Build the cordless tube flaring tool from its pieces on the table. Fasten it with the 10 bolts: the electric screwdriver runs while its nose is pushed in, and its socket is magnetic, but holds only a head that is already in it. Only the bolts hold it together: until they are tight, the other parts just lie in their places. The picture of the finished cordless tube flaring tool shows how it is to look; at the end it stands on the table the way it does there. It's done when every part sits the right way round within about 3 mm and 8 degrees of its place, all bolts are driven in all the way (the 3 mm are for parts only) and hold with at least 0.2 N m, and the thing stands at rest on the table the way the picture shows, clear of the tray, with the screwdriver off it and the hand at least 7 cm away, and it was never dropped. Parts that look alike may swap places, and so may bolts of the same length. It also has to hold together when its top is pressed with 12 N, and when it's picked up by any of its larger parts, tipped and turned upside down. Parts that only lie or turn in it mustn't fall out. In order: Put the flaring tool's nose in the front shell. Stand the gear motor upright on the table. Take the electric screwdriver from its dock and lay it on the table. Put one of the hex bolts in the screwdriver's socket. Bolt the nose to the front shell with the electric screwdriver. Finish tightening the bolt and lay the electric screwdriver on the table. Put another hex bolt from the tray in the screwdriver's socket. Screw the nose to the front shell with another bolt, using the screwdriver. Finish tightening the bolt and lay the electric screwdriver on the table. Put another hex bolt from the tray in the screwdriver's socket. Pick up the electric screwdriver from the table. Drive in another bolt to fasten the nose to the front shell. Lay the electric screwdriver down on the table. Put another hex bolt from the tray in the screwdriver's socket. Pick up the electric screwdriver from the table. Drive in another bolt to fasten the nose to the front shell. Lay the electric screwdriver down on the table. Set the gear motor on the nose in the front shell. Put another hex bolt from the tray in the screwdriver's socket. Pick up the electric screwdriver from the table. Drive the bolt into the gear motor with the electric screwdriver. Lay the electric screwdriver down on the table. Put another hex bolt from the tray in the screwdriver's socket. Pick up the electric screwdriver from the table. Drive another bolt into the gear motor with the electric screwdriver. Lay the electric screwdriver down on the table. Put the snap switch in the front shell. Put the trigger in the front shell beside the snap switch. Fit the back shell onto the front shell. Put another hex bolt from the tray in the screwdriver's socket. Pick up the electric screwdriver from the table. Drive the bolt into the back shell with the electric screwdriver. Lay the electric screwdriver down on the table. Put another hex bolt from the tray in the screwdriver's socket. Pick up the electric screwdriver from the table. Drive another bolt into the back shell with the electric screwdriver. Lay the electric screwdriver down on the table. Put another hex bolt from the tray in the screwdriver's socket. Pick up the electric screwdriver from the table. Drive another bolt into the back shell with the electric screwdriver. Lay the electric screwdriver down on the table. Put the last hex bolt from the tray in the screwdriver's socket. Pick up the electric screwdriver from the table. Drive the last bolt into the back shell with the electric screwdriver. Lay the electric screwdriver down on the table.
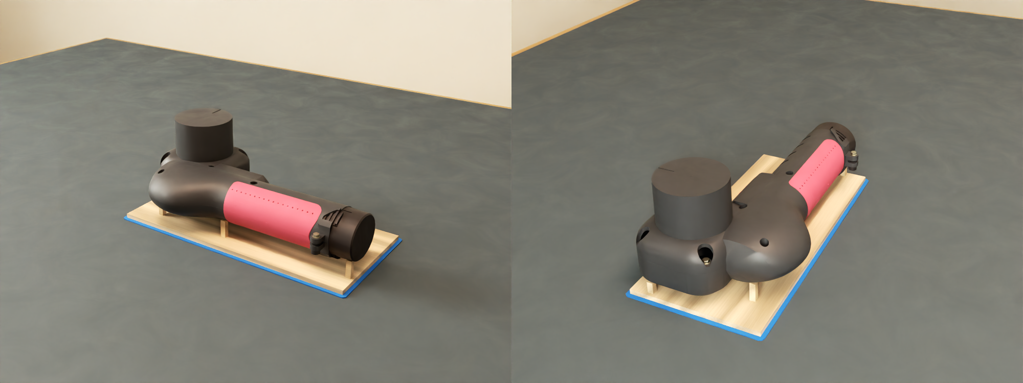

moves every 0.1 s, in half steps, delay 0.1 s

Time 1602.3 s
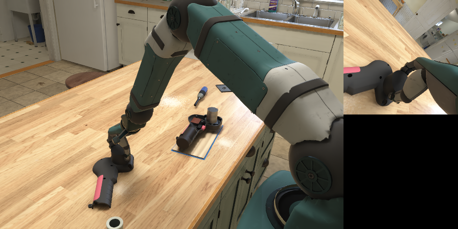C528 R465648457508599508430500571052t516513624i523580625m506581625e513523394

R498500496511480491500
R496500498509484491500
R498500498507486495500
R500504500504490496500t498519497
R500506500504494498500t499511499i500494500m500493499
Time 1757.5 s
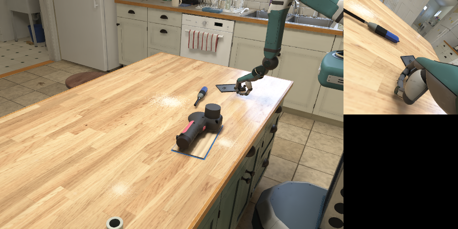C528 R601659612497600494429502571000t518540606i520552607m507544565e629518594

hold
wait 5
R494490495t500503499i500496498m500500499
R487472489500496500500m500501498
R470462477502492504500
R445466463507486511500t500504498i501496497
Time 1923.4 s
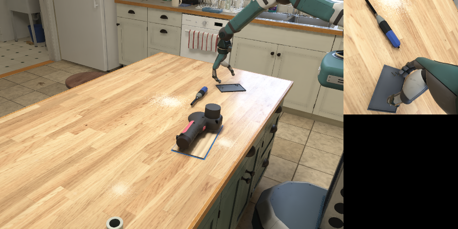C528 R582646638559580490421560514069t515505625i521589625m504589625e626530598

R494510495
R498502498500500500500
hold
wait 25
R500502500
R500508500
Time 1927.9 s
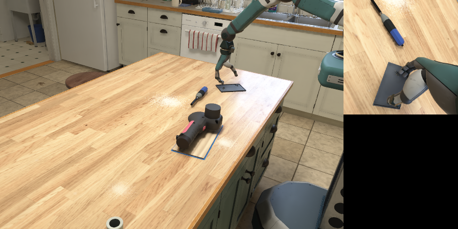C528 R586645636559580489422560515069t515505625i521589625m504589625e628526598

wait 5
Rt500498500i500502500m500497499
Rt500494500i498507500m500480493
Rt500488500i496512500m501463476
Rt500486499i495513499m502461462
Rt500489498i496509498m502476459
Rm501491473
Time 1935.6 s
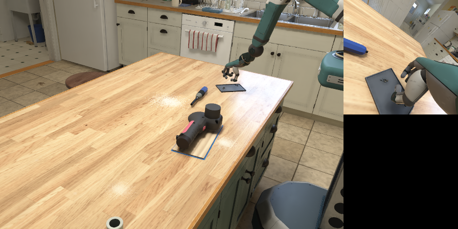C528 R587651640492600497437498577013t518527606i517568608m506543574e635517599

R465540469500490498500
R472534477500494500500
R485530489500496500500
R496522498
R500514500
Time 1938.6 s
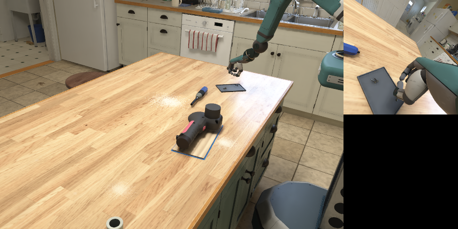C528 R594644644491600498443497582000t518538603i519555604m506543571e640511600

R509496513m500500502
Rm500501501
hold
Ri500501500
Rm500500501
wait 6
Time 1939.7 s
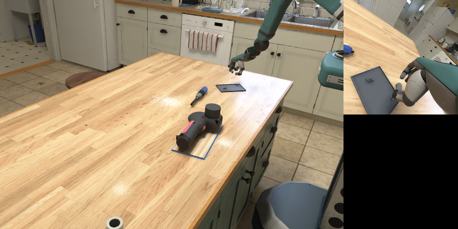C528 R595643646491600498444497583007t518531606i518563608m506544574e641511600

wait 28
Rt500497500i500502500
R495508493500498500500t499495500i499505500
R487518487500496500500
R478528478500492498500t500497500
R470534473500490498500
R465540469500490498500
R464542471500490498500
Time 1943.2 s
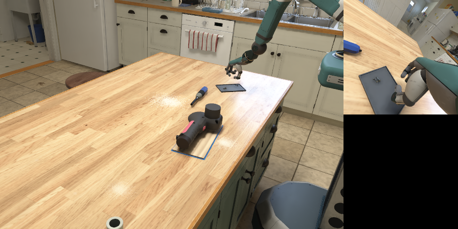C528 R591649641492600497439497579014t517526606i517568608m506544574e636517600

R464544471500490498500
R466542471500490498500
R474538478500492500500
R487530489
R494518497
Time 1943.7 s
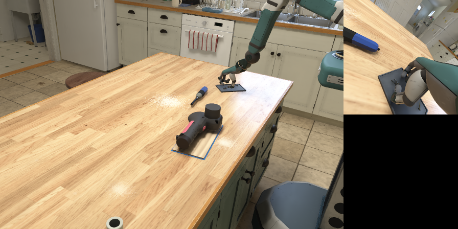C528 R583659635494600496433498574014t517526606i517568608m506544574e630524599

R500510500
R498502504
R495500510
R488498517
R484496523500502500500
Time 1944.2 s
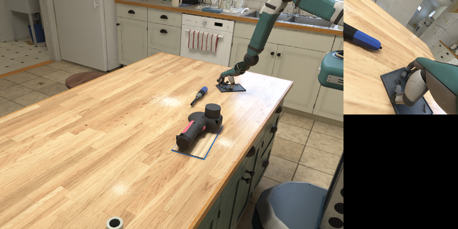C528 R582662636493600496433498574015t517526606i517568608m506544574e629527600

R486490519
R489486513500500500500
R493482507
R500484504
R502488502
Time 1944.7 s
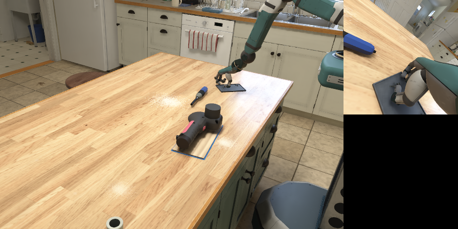C528 R579659640494600496433498574015t517526606i517568608m506544574e630526600

hold
hold
hold
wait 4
R506498501t500505500i500495500
R518488504500504500500
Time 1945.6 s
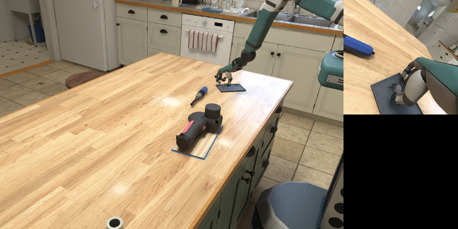C528 R579658640494600497433498574014t517526606i517568608m506544574e630525599

R529474509500506502500t500503500i500499500
R539458514500510502500t501505498i501495498m500500498
R545448516500512502500t501510495i502490495m500500497
R547442518500512502500t501513494i502487493m500500497
R546450520500512502500t501510496i502491496m500500497
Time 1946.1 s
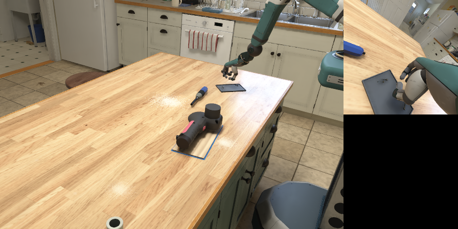C528 R588648643491600497439497579000t518536603i519558605m506544572e635517600

R543472518500510500500t499493504i498507504m500500502
R533490513500506500500m500500502
Ri498508504
Rm500500502
R500500502500500500500
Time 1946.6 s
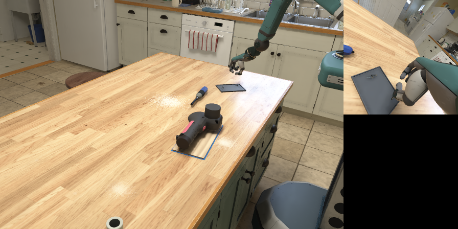C528 R596643646491600498444496583006t517532606i518562607m507543574e641510600

hold
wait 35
Rt500495500i499505500
R493508493500498500500
R483518488500496500500
R474530482500492498500t500498500
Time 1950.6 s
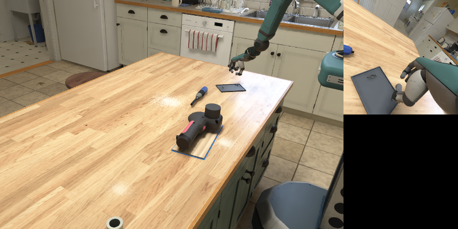C528 R595644645490600498443496582012t517528606i517567608m507543574e640512600

R466538477500490498500
R460540474500488498500
R456538474500488498500
R456538476500488498500
R460540476500490498500
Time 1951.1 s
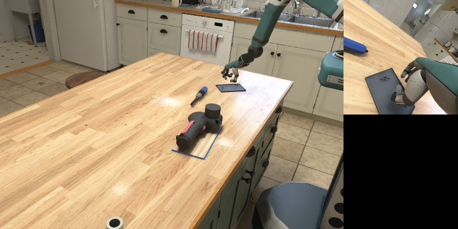C528 R585654639493600497436498576014t517527606i517568608m507543574e632521599

R473536484
R489528493500498500500
R498518498
R502512498
R506506499
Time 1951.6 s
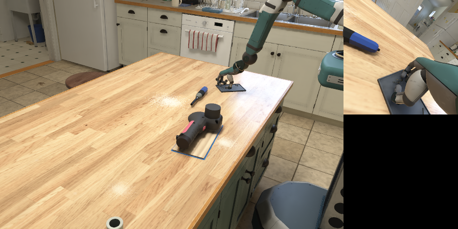C528 R581661637494600496433498574014t517527606i517568608m507543574e629527599

R514502497500502500500
R520500496
R525500494500502500500
R518494496500502500500
R512488497
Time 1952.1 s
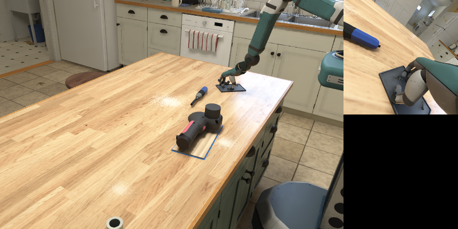C528 R585662636494600497434498575014t517527606i517568608m507543574e630526600

R506484499
R504484498
hold
hold
hold
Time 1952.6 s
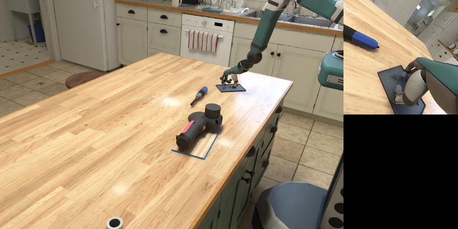C528 R586658635494600497434498575014t517527606i517568608m507543574e631523599

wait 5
R507486509500504502500t500502500i500498500
R522464524500508502500t500508497i501493497m500500498
R531442535500512502500t501514495i502487494m500500497
R531432539500512502500t502518492i503483491m500500497
R527440537500512502500t502514495i502488495m500500497
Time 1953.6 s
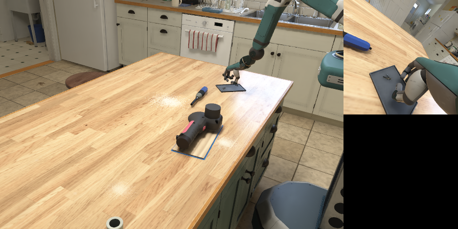C528 R590652639492600497438497578004t517533604i518561605m507543573e635517600

R523462530500510502500t501507498i501495499m500500497
R518482522t499490505i498509506m500500502
R511494511500502500500m500499503
hold
Rm500500502
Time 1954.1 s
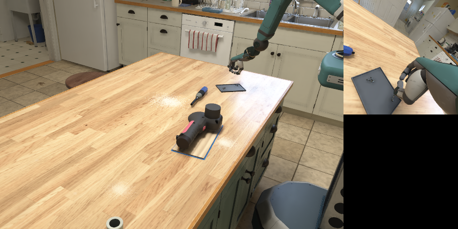C528 R595643646491600498444497583001t518536605i518560606m507543572e641510600

hold
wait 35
R498502500t500495500i500505500
R491510493500498500500
R483522486500496500500
R474532482500492498500
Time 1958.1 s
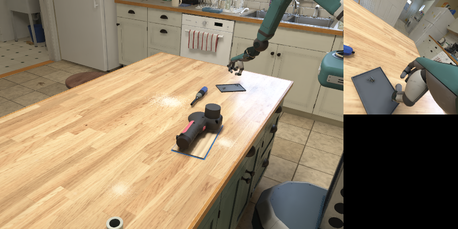C528 R594644646491600498443497582011t517528606i518566608m507543574e641511600

R466540477500490498500
R462542475500490498500
R464544475500490498500
R466544477500490498500
R470542481500492498500
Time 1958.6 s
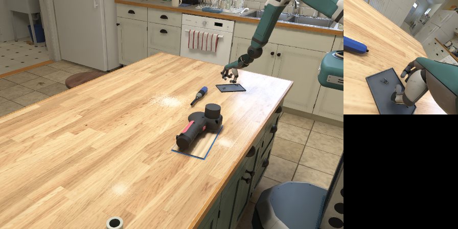C528 R585655639493600497436498577014t518527606i518568608m507543574e632522600

R481534488
R493526493500498500500
R498516498
R498508500
R496500504
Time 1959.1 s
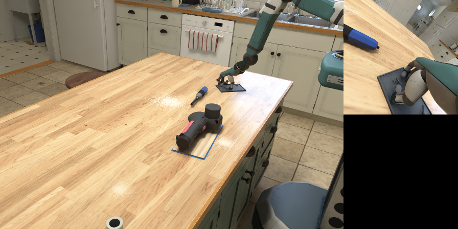C528 R582662637494600496433499574014t517527606i518568608m507543574e629527600

R493498507
R489498513
R487496515
R489488511
R493482505
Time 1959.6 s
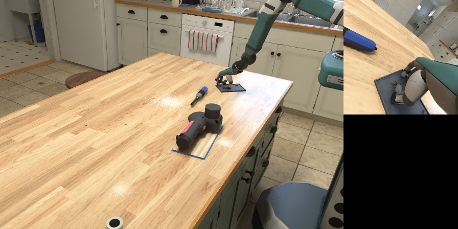C528 R580661640494600496433499575014t517527606i518568608m507543574e629528600

R498482502
R500486500
hold
hold
hold
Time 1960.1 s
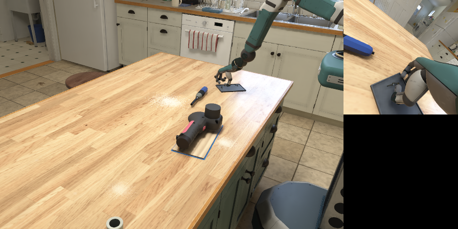C528 R579658640494600496433498575014t517527606i518568608m507543574e630525599

hold
hold
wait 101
R500500500502498500500t500505500i500495500
R500500500504494498500
R500500500509488495500i500495500
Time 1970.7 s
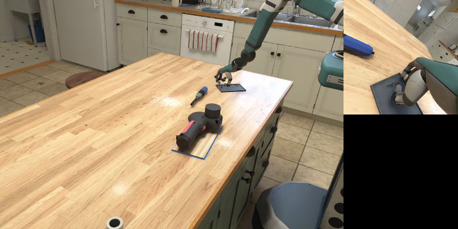C528 R579658640494600497433498574012t517527606i518567608m507543574e630525600

R500498502513480491500i500497500
R500502502513478489500t500501500
R500514502511482491500i500499500
R502526502509486493500t500500499i500497499
R502522500t501502498i501495498m500500497
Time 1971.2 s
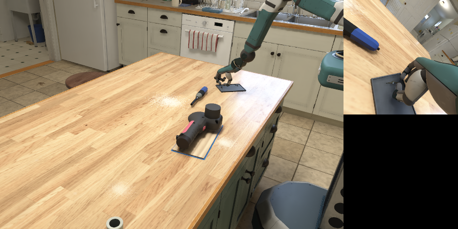C528 R579660641501600506422497562005t517532606i518562608m507543574e629528600

R502514498t501505498i501494498
Rt500500501i500502501m499500501
Ri499504502
R500502500t499502502i500498502
hold
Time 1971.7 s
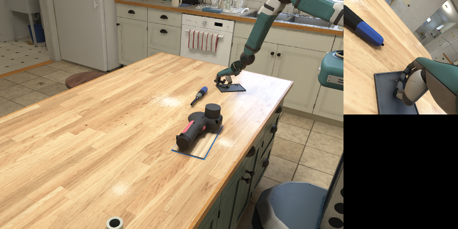C528 R580662641502600508420497561002t518534605i518559607m506543574e629529600

Rt500503501
R500506500500500500500t500503500i500496500
Rt500503500i500496500
Rt500498500i500500501
Rt500500499i500499499m500501499
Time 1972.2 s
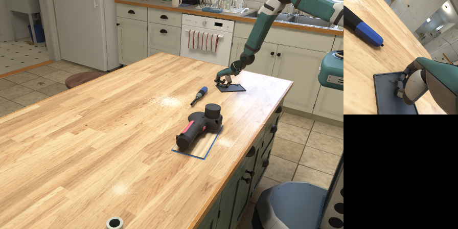C528 R579662641501600508420496561000t517538606i519555607m506543574e629529600

Rt501503498i501496498m501500497
Rt501505497i501495497
Ri501496498m500500497
Rt501505498i501495498m500500497
Rm500500497
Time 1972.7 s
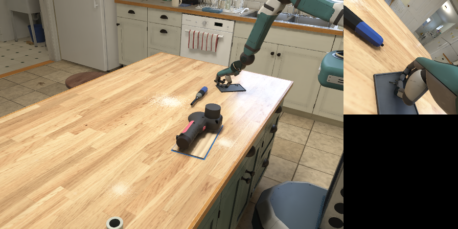C528 R579662641501600508421496561000t518538605i519554607m507543571e629529600

Rm500500497
R502502500t500503499m500500497
Rt500501500i500498500m500500497
R500500500m500501498
R500498500m500501500
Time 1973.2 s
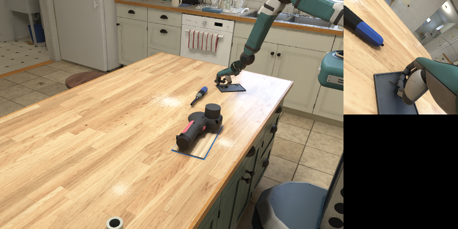C528 R579662641501600508420496561000t518539605i519553607m507543566e629529600

R500496500t500502500i500497499
R500492500t500503499
R498488500t500504499i501496498
R498484500t500505498i501495497m500500499
R500488500i501494497
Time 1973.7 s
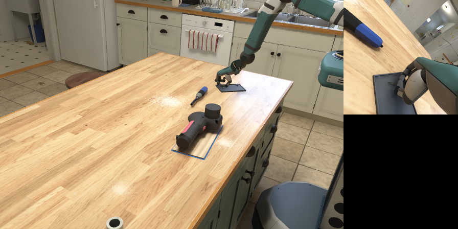C528 R579660641501600508420496560000t518540605i519552607m507544566e629527600

Rt500505497m500501498
Rm500501498
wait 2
Rm500500499
R500498498
R499484490500498500500
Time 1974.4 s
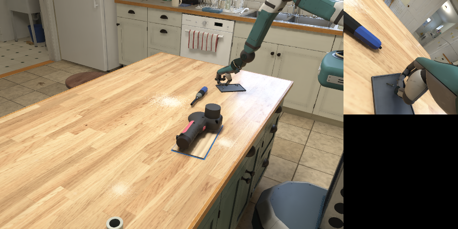C528 R579659641501600508420496561000t518540606i519552608m507545563e629526599

R498468478
R493466449494500503500
R489476421489504507500
R486492404485506509500
R489504401483508509500
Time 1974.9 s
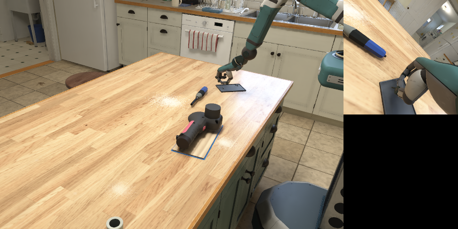C528 R578653631499600504421497561000t518540606i519552608m507545563e629519594

R490520405483506509500
R492536411485506507500
R492544433490502503500
R492542459494498501500
R494528479
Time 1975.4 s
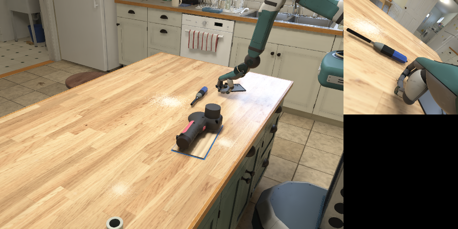C528 R575659609492599492424500565000t518540606i519552608m507545563e622521586

R499514488t500504498i501495497
Rt500502499i500498499
R500502498t500499500i500501500
Rt500497500i499503500
Rt500494501i499505500
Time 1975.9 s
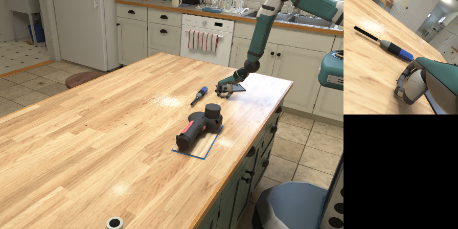C528 R575662606492599491423500564000t518539606i519552608m507545563e620525586

Rt500491501i499511500m500500502
Rt500493502i499511500m500499507
Rt500494502i499510500m500499508
Rt500496500i499503500m500499508
Rt500496500i500499500m500500505
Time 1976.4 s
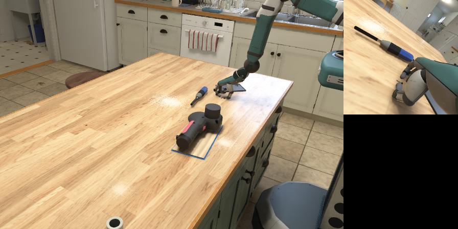C528 R575662606492599490423500564008t518531606i518566607m507544570e620525586

Ri500497500
Rt500500501m500500502
Rt500502500
Rt500505499i500497499m500500498
Rt500507498i501495498m500500497
R498488500i501495498m500500497
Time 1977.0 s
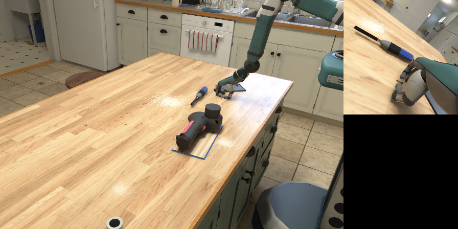C528 R575663606492599490423500564006t518532606i518562607m507544573e620525586

R498470500t500498501i500502501m499500500
R498470500m499500502
Ri499503502m500500502
Rm500500502
Rm500500502
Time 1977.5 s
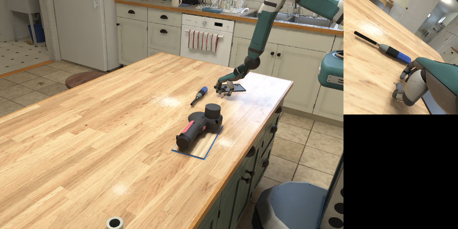C528 R574658606492599490423500564006t518532606i518563608m506544573e621521585

hold
hold
R495490514502500500500
R482472539506500501500
R475460554506500501500
R478464548506500501500
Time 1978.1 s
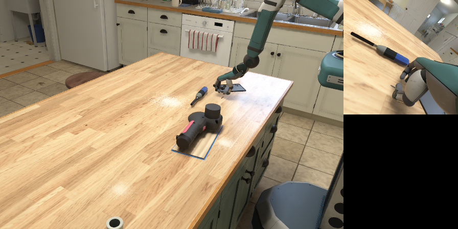C528 R573656609492599492423499564007t518531606i518563608m506543574e622520585

R483474533
R493488515502500500500
hold
hold
hold
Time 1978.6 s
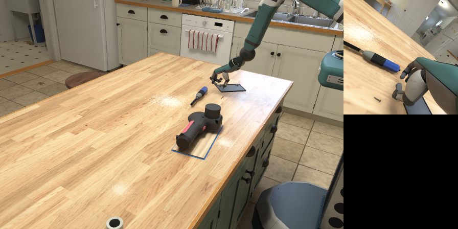C528 R569650616492600495423497564007t518531606i518563608m506543574e625517586

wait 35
R502502498
R507508489498500500500t500503499i500497499m500500499
R512516477496502500500i501496499m500500497
R517524465494502499500t500503499
R522532458492502497500t500500501i500500501m500500501
R522540458492502497500
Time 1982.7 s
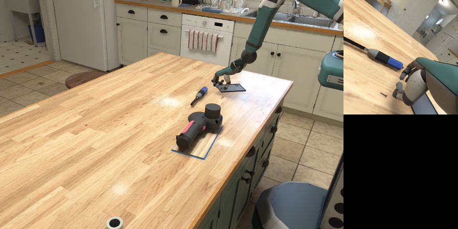C528 R572653612492599493424498564003t518534605i518560607m506543572e624518586

R519544464494502499500
R512538477i500501500
R501522492498500500500
R498510500
R500506502
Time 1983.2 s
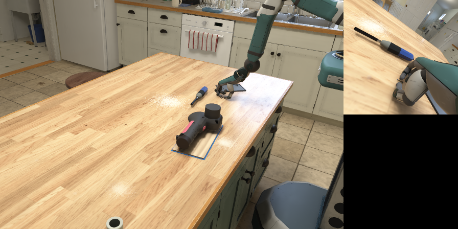C528 R575662605493599488424502565004t518533607i518561608m506543574e620524585

hold
hold
Rt500505500i500496500
hold
Ri500495500
Ri500496500
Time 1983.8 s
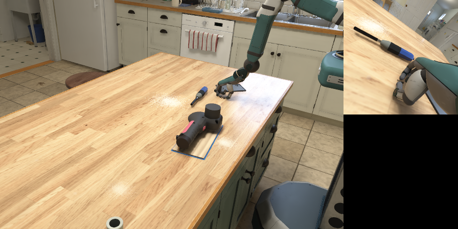C528 R575663605493599488424502565000t518537606i518558607m506543574e620525585

R502504498i500496500
Ri501496500
Rt500502500i501496500
Rt500503500i501496500
hold
